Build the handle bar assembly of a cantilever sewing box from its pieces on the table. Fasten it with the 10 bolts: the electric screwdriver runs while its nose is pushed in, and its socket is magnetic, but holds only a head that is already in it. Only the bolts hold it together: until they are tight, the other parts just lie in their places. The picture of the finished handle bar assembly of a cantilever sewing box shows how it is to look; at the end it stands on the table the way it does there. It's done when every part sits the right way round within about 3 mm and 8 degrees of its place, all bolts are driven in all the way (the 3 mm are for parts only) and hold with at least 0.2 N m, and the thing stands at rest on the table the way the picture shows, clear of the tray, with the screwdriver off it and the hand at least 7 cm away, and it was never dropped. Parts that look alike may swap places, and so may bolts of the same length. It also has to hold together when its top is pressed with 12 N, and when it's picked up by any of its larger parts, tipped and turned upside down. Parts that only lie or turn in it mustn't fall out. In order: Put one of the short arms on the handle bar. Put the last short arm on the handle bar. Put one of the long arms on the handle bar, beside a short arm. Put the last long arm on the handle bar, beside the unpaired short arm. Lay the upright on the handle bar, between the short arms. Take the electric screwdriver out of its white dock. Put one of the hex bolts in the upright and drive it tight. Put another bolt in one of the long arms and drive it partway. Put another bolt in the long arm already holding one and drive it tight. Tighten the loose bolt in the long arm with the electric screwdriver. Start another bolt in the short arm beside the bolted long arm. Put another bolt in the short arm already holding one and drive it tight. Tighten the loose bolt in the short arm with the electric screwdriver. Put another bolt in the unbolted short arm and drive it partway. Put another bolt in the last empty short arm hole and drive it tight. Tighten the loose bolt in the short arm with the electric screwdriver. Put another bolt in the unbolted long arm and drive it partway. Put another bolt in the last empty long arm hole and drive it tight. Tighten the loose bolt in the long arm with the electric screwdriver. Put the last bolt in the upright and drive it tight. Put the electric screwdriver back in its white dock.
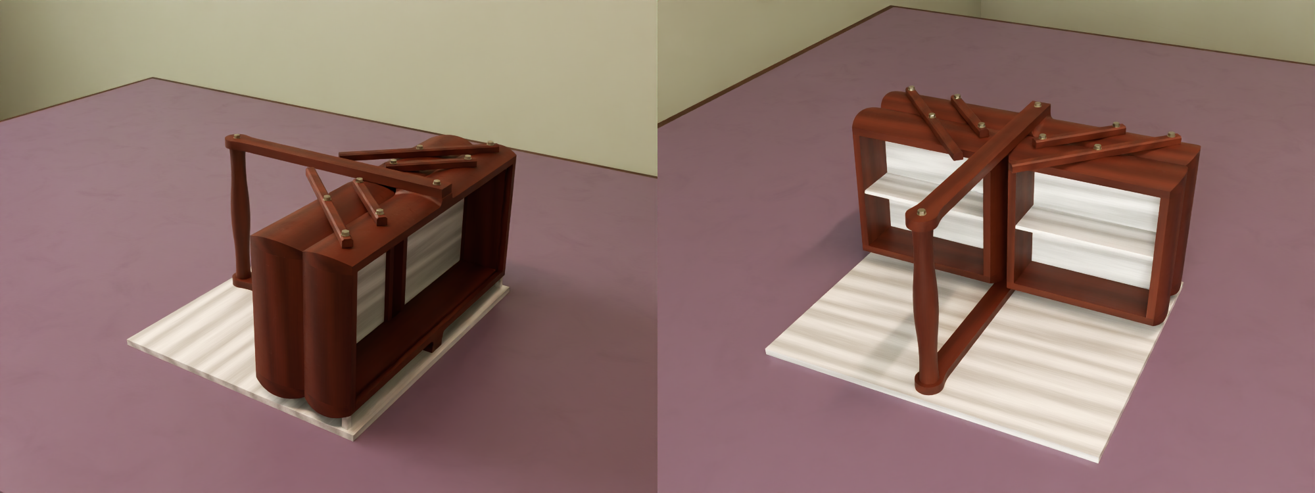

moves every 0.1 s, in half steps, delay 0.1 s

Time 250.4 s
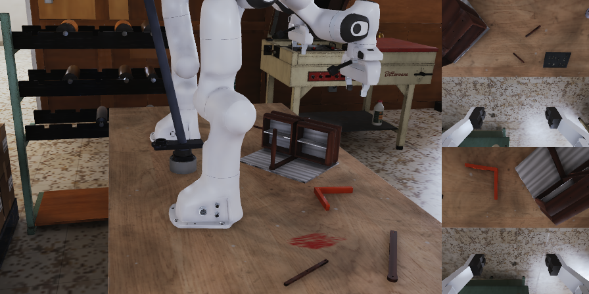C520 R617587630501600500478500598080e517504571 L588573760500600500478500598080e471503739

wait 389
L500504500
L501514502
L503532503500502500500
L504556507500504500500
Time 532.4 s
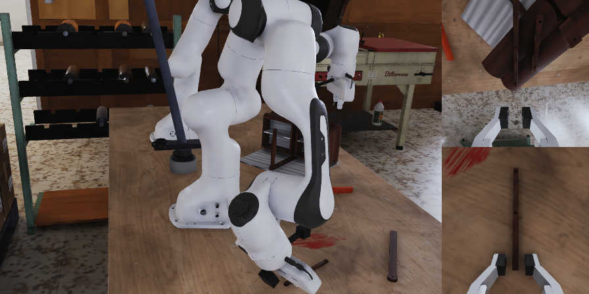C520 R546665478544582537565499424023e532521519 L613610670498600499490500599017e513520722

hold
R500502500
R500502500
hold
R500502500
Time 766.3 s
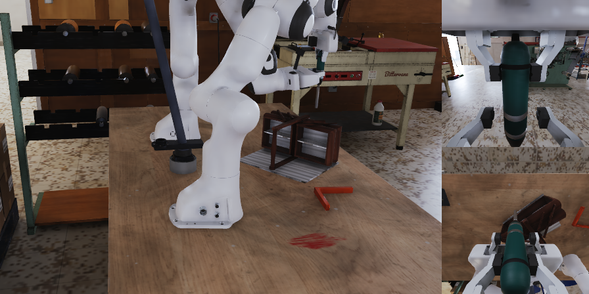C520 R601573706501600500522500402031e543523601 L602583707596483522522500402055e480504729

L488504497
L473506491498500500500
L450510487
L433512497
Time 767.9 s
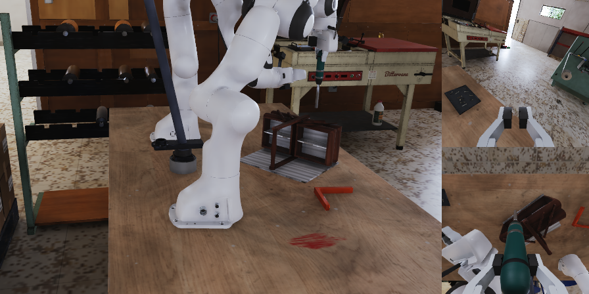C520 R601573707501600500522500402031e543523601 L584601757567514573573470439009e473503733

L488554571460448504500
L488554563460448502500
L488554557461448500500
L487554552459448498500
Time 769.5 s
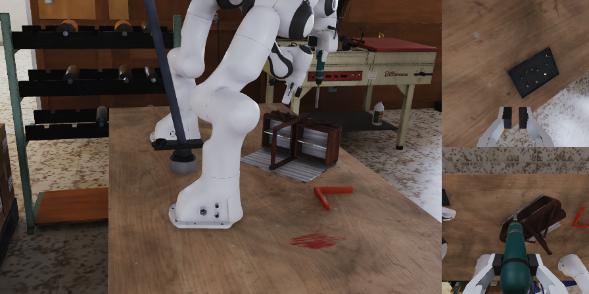C520 R601573706501600500522500402031e543523601 L583639798479592533528473592009e507516756

L521528571477444476500
L520524577480444474500
L516520582484444475500
L513520578487450476500
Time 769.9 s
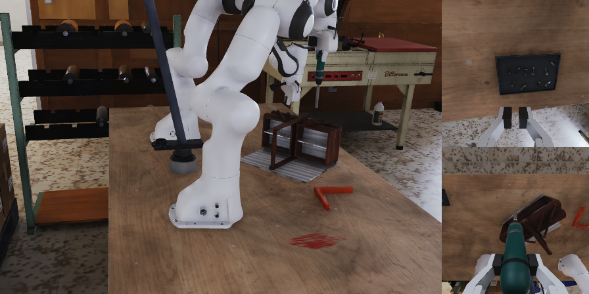C520 R601573706501600500522500402031e543523601 L588645813487599510483488598009e510522767

L507530564490462481500
L502536542495476488500
L500534516498490493500
L501522502500498498500
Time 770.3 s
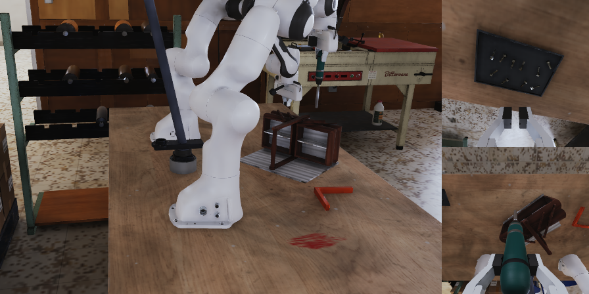C520 R601573706501600500522500402031e543523601 L589652826499600499453500588009e512529776

hold
hold
hold
L499500498
hold
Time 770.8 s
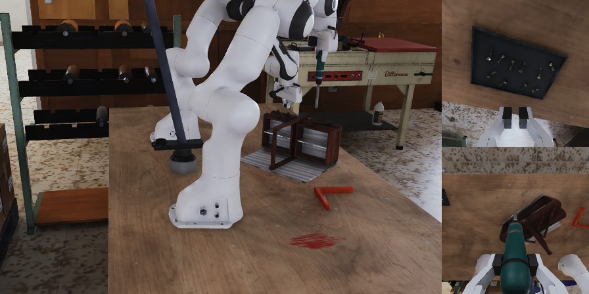C520 R601573707501600500522500402031e543523601 L589654827500600500453500588009e513530777

L500500500
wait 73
L500500500500498500500
L500500498500490500500
L501502496500478500500
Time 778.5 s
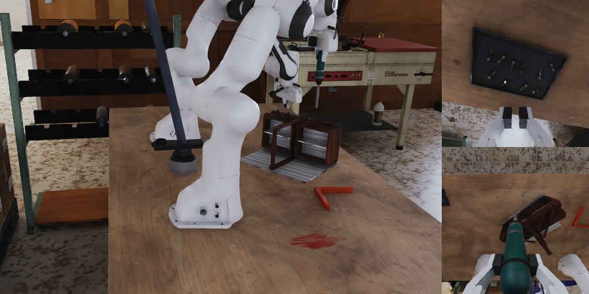C520 R601573706501600500522500402031e543523601 L589654826500600500453500588009e513530777

L500502492500460500500
L499502489500446500500
L497500487500440500500
L495502486500438500500
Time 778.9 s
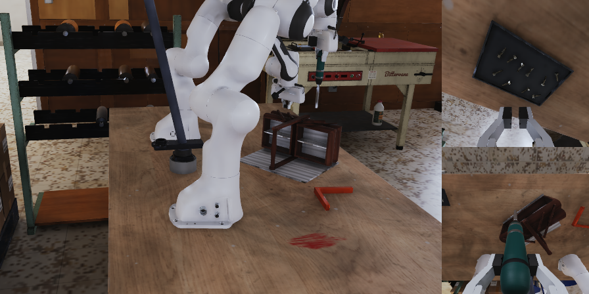C520 R601573706501600500522500402031e543523601 L589654825500600500435500576009e514530774

L498502485500438500500
L497502487502438500500
L497500487502438500500
L497500487500438500500
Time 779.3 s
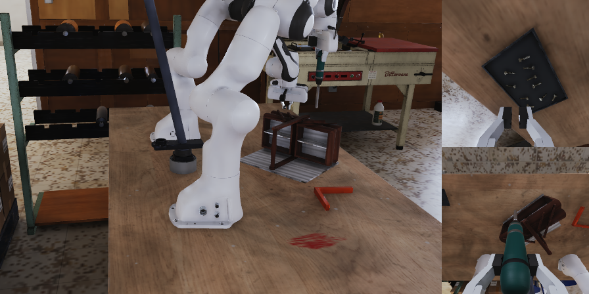C520 R601573706501600500522500402031e543523601 L589654822500600500406500533009e516529770

L497500487500438500500
L497502489500438502500
L497502487500438502500
L497502487500438500500
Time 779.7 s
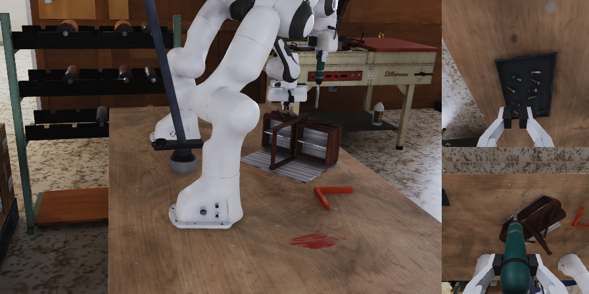C520 R601573706501600500522500402031e543523601 L588654819500600500401500486009e518528765

L499502487500438500500
L499502489500438500500
L496504491500438500500
L496508491500438500500
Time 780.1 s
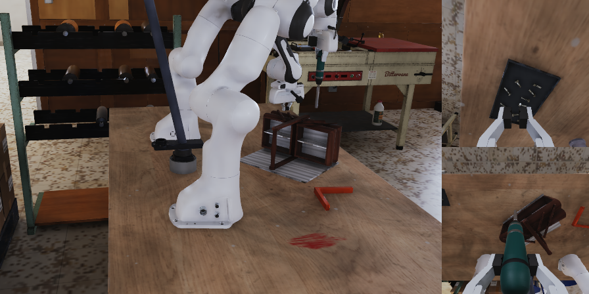C520 R601573706501600500522500402031e543523601 L588655817500600500415500447009e519528761

L498514493500442500500e510506492
L500518494500452500500
L499522498500474500500
L500522498
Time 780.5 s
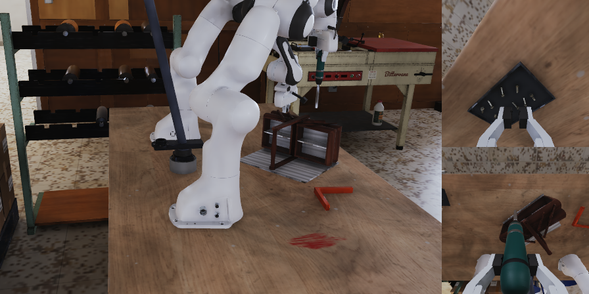C520 R601573707501600500522500402031e543523601 L587657816500600500446500416009e522529759

L500514500
hold
L500500500500500500500
hold
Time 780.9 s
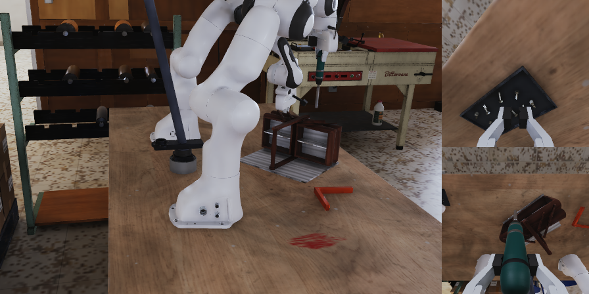C520 R601572706501600500522500402031e543523601 L587660815500600500452500412009e523531759

L500500500
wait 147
L498504500500496500503
L497514497500486500500
L495520497500484500500
L497516497
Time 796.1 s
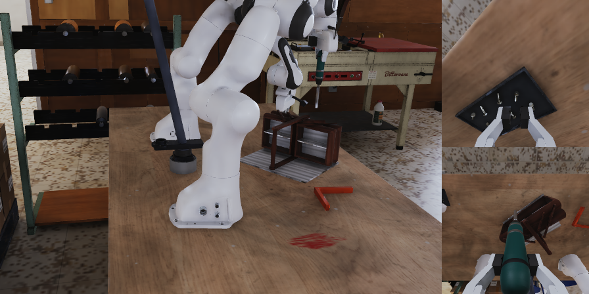C520 R601572706501600500522500402031e543523601 L587662815500600500456500410012e524531759

L500510500500498500500
L500508500
L500508500
L500506500
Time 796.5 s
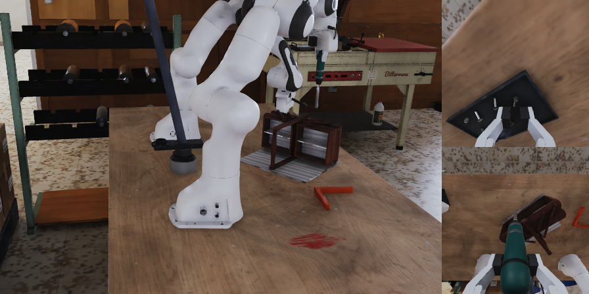C520 R601573706501600500522500402031e543523601 L587665815500600500460500408012e525533759

L500506500
hold
hold
L502502500
hold
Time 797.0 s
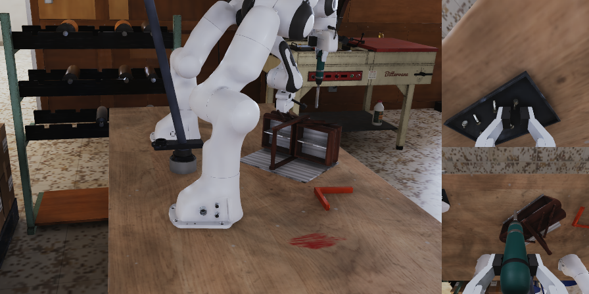C520 R601572706501600500522500402031e543523601 L587666815500600500460500408012e525534760

L500502500
L500500500
L500502500
hold
L500504500
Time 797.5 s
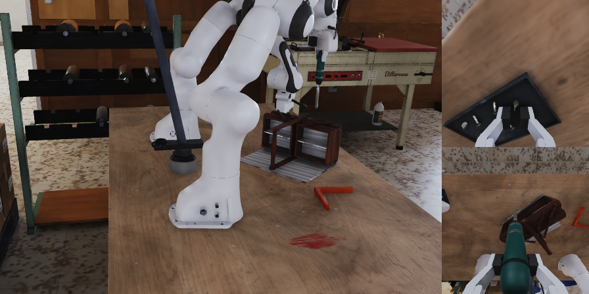C520 R601573706501600500522500402031e543523601 L587666815500600500460500408012e526534760

hold
hold
L500502500
hold
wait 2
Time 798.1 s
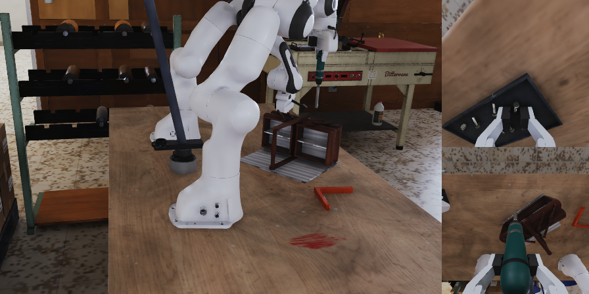C520 R601573706501600500522500402031e543523601 L587667815500600500460500408012e526534760

hold
Le512506476
hold
hold
R500498500
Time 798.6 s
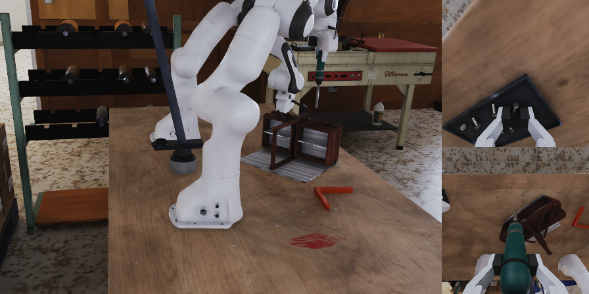C520 R601573706501600500522500402031e543523601 L587667815500600500460500409012e527535757

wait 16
L500500500
hold
hold
L500500500500500500495
hold
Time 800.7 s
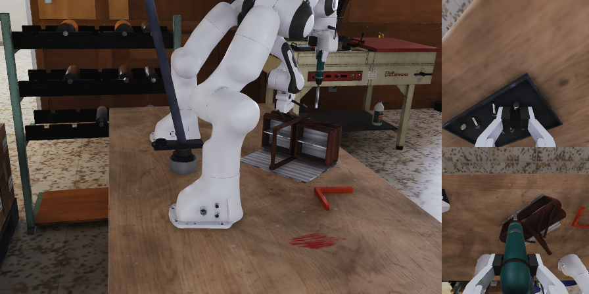C520 R601572706501600500522500402031e543523601 L587667815500600500460500408012e528535757

hold
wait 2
L502500499
L505500497
hold
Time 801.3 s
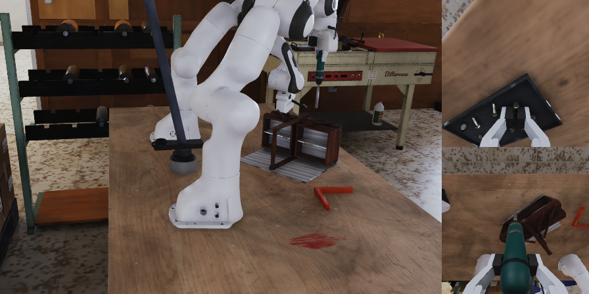C520 R601573707501600500522500402031e543523601 L587667815500600500460500408004e528535757

L502500499500500500495
L500500500
hold
hold
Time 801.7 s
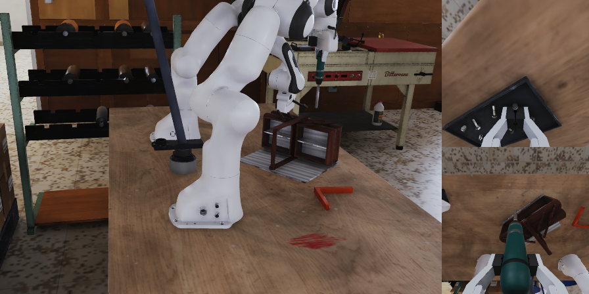C520 R601573707501600500522500402031e543523601 L588667814500600500460500408002e528535757

hold
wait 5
Le508504485
hold
hold
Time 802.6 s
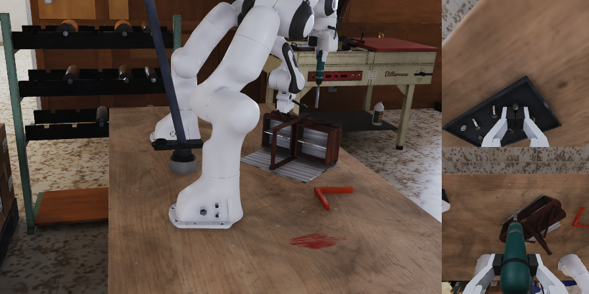C520 R601572706501600500522500402031e543523601 L587667815500600500460500408001e528536756

hold
hold
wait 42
R498496500500504500500 L500494500
R499492498500510500500 L500486500
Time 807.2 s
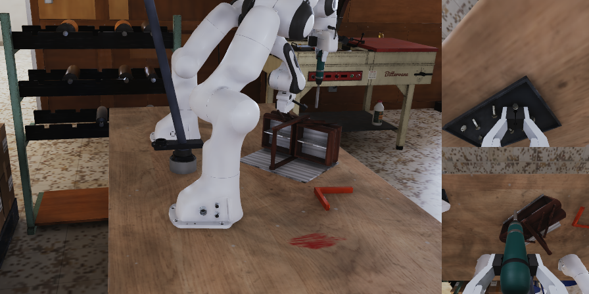C520 R601573707501600500522500402031e543523601 L587667814500600500460500408001e529536755

R495486495500522500500 L501470496
R492478492500538500500 L501452488
R488472491500550500500 L503444464494506500500
R486466488500554500500 L503448431485514502500
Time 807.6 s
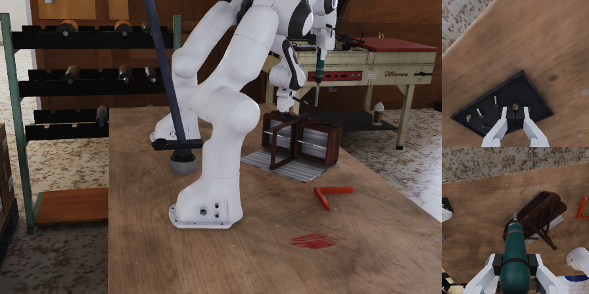C520 R600571706501600500510500400031e542522601 L587662814500600500460500408001e526532753

R487466486500556500500 L503456406474522504500
R487466486500558500500 L506456396465530501500
R489466487500558500500 L505456398459536500500
R489464485500558500500 L503454398455536497500
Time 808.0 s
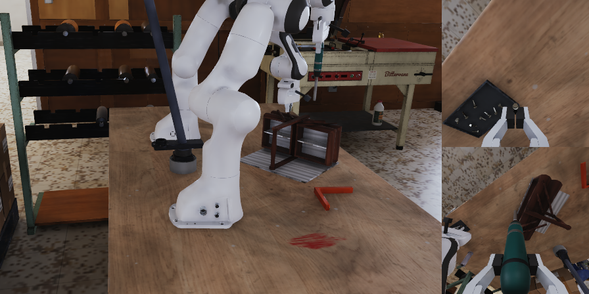C520 R597563703501600500463500407031e538519599 L588651796498599484446485417001e518523750

R489464487500558500500 L503454398454536493500
R486466488500558500500 L505452398453534490500
R487468486500558500500 L506454394453534488500
R487466486500558500500 L506456394452532486500
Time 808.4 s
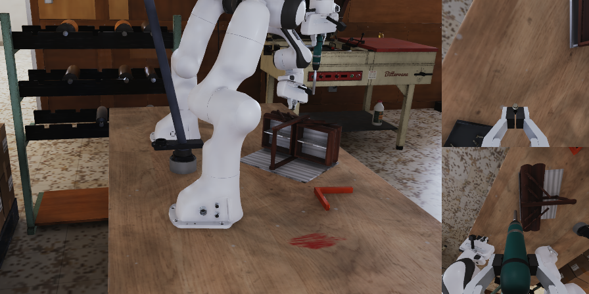C520 R595557700501600500431501428031e535517597 L589642777494591459428468439001e512519751

R489466487500558500500 L504456394451530481500
R487466486500560500500 L504454396452528480500
R487468486500556500500 L503454398452526478500
R491470487500550500500 L503456400452522478500
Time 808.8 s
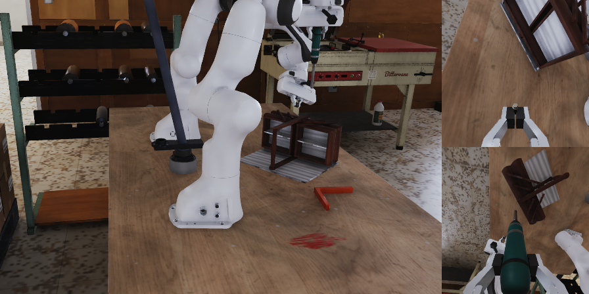C520 R592550697501600500405501470031e532514595 L590631752491571430411462474001e510517751

R492478490500540502500 L503454400451520475500
R493484494500528502500 L506454396451518473500
R497490497500516500500 L505454398451516473500
L505454398452514471500
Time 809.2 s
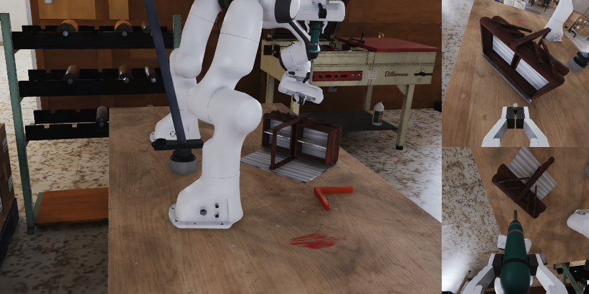C520 R591545695500600500400500501031e530513594 L590622731489546412403475499001e511518751

L505456398455510472500
L503464398464506479500
L502480403475504485500
L499502415485502492500
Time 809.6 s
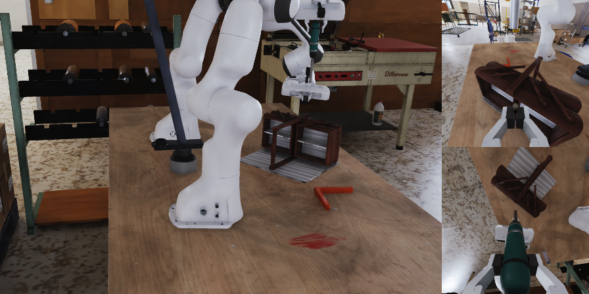C520 R591545695500600500400500503031e530513594 L591613709487520403401496512001e513519750

L496514435
R500498500500502500500 L496514460498498500500
L498508477
hold
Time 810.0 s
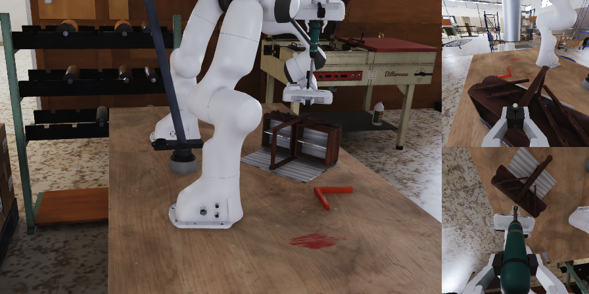C520 R591545695500600500400500504031e530513594 L590614695487514402401500514001e515520747

hold
hold
hold
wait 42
R500504500
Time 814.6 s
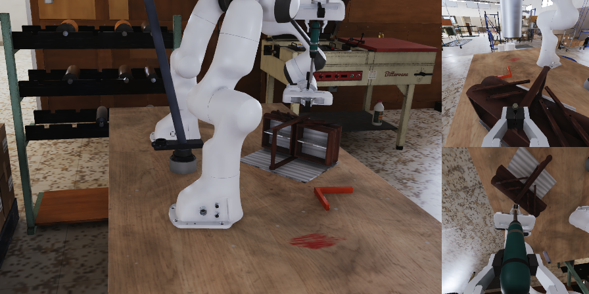C520 R591545695500600500400500504031e530513594 L590614694487514402401500513001e515520746

R500512500
R500528500
R500542500
R500550498
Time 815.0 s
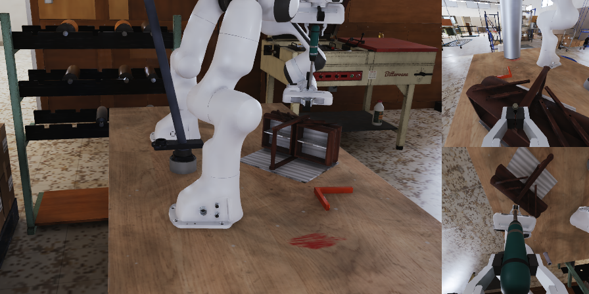C520 R591549695500600500400500504031e530513593 L590614694487514402401500513001e515520746

R500548498
R498536500
R498524500
R500510500
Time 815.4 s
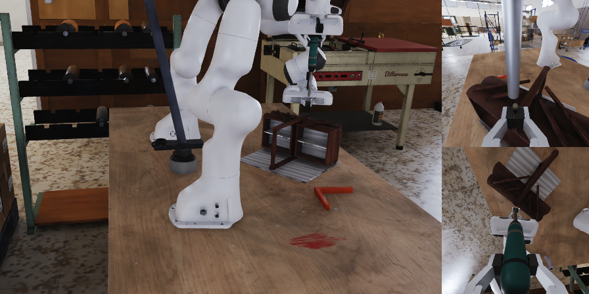C520 R590558695500600500400500504031e529512592 L590614694487514402401500513001e515520746

hold
hold
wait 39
R500502500500506500500
R499510498500520500500
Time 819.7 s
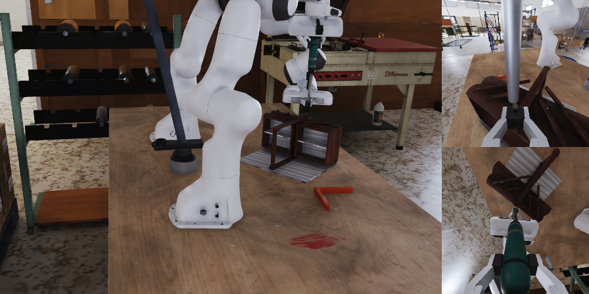C520 R591559695500600500400500504031e529512592 L590614694487514402401500513001e515520746

R497516497500532500500
R496512499500536500500 L500498500
R498508501500536500500
R500504502500536500500
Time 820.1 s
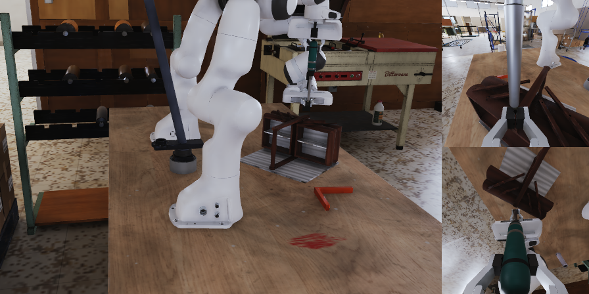C520 R590562694500600500402500521031e528511591 L590614694487514402401500513001e515520746

R500504500500530500500
R500504498500516500500
R500502498500518500500
R500502500500542500500
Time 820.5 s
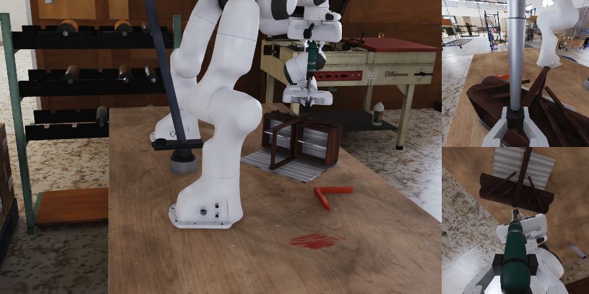C520 R590563694500600500410500544031e528511591 L590614694487514402401500513001e515520746

R500502500500560500500
R500502500500518500500
R500502500500460500500
R500502502500428500500
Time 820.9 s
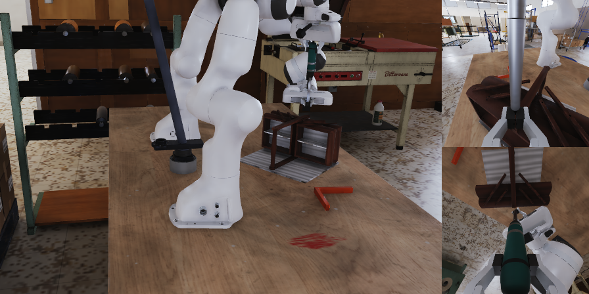C520 R590563694500600500427500568031e528511591 L590614694487514402401500513001e515520746

R500500502500424500500
R500500500500424500500
R500502500500426500500
R500502500500426500500
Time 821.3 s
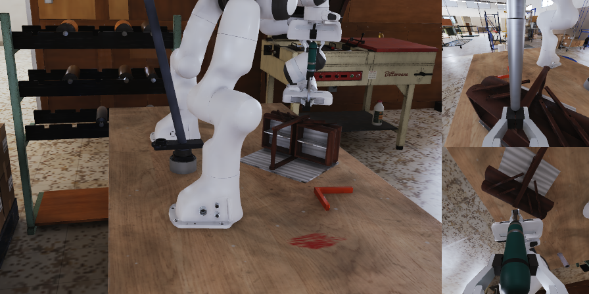C520 R590563695500600500401500516031e528512591 L590614694487514402401500513001e515520746

R500502500500428500500
R500502498500476500500
R498502500500538500500
R500500500500572500500
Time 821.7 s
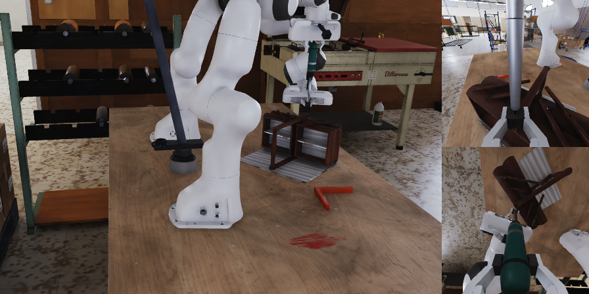C520 R590563695500600500403500474031e529511591 L590614694487514402401500513001e515520746

R500502498500578500500
R500502500500576500500
R500500500500576500500
R500502500500576500500
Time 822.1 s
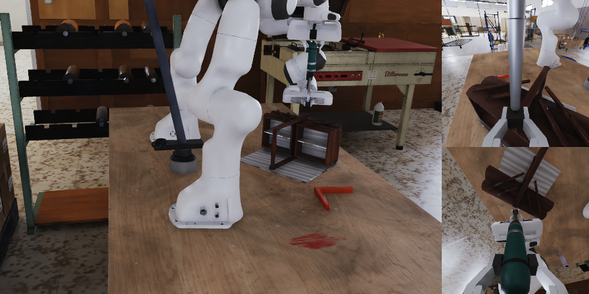C520 R590563694501600500403501523031e528511591 L590614694487514402401500513001e515520746

R500502500500574500500
R500502500500550500500
hold
hold
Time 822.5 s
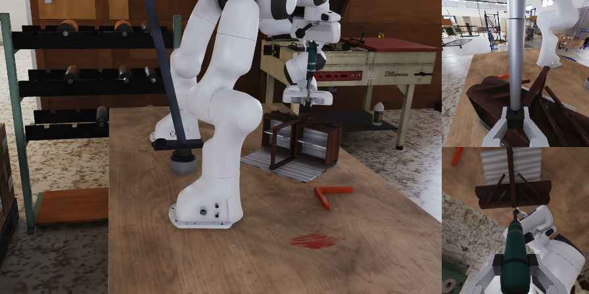C520 R590563694500600501430500572031e528511591 L590614694487514402401500513001e515520746

hold
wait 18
R500502500500498500500 L500500500500500500540
R500502500500474500500 L500500500500500500540
R500502500500444500500 L500500500500500500540
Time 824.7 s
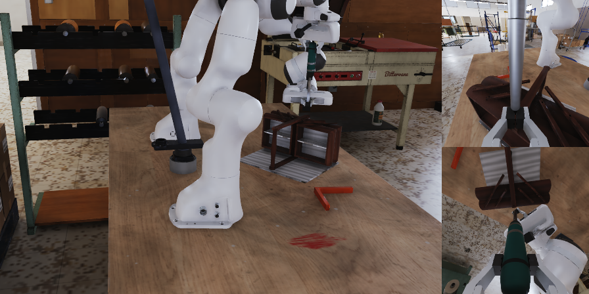C520 R590563694501600500431500572031e527511591 L590614694487514402401500513001e515520746

R502500499500426500500 L498500500500500500537
R500496500500424500500
R502496500500426500500 L500500500
R500498500500440500500
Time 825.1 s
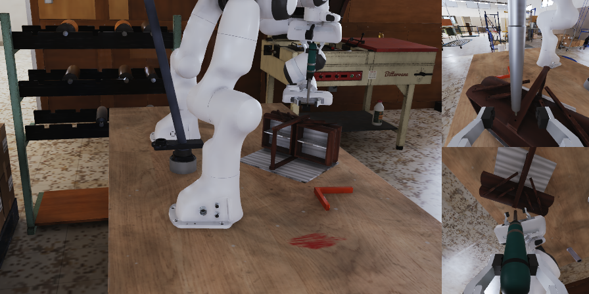C520 R590564694500600500405500531031e528511591 L590614694487514402401500513055e515520746

R500498500500468500500
R502502499
R503508497
R504520493
